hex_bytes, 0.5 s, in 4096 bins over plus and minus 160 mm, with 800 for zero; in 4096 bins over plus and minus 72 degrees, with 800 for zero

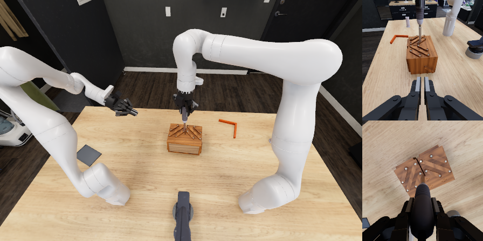R 18 492 466, -2 100 -1, 84 1 -55, 29. L -267 562 526, 86 47 -20, -23 0 -97, 5. Camera 1581, 0 77 64, 100 0 0

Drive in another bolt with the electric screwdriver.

82F8147FC800800800C5C8017FF801800800800E9A
